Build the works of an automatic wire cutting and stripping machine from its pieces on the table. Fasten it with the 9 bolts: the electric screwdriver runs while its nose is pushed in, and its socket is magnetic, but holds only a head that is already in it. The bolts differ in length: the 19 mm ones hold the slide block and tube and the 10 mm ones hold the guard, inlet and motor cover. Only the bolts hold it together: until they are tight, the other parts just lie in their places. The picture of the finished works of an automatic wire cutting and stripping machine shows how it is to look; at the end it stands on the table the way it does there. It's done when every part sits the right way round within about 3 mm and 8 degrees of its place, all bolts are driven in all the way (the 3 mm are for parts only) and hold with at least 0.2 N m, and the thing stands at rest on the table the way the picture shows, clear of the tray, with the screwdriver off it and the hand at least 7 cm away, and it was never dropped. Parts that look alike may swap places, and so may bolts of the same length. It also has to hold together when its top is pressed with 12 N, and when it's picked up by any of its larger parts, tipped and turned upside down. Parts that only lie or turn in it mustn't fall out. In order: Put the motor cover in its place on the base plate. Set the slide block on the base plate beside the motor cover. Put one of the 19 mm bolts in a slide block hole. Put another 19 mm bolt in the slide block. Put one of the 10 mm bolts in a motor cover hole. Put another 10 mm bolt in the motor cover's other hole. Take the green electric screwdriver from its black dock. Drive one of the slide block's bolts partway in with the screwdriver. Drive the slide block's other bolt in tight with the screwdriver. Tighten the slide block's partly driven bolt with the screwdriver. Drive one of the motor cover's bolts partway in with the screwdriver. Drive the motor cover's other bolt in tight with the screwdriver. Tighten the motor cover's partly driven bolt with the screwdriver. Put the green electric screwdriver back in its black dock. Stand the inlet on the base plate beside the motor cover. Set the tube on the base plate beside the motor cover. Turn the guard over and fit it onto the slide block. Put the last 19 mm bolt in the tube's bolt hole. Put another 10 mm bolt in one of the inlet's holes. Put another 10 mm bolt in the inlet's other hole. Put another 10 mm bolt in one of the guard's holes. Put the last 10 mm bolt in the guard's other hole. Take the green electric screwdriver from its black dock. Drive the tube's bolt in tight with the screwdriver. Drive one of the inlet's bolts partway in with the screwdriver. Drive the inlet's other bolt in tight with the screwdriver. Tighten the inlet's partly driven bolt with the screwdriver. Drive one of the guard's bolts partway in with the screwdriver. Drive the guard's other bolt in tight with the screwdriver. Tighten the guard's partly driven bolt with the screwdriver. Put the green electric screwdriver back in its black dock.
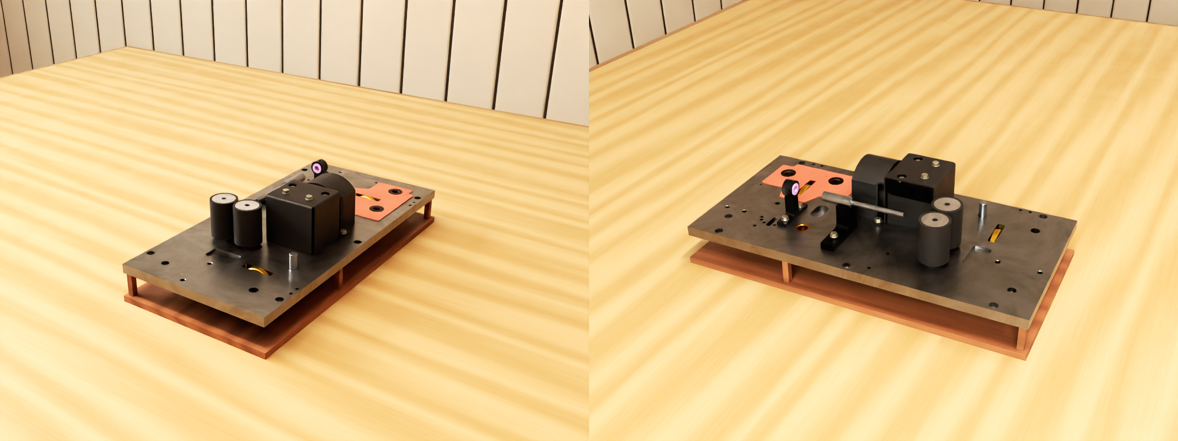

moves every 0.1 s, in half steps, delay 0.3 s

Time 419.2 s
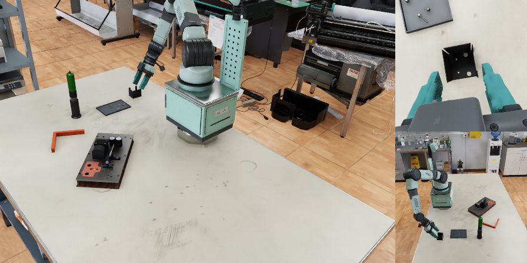C533 R431721698459585468438501579059e486598695

R495508496
R495508496500498500503
R495510496
R495510496500500500500
R497508497500502500494
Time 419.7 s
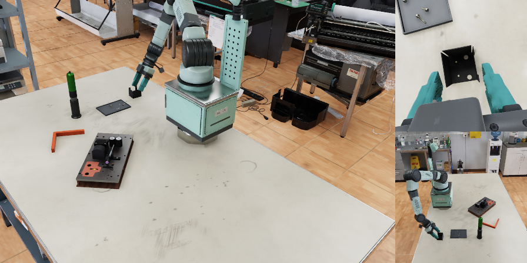C533 R430724697459585468438501579059e485601695

R497504497
R498502499500500500500
R500500500500500500505
R500500500
hold
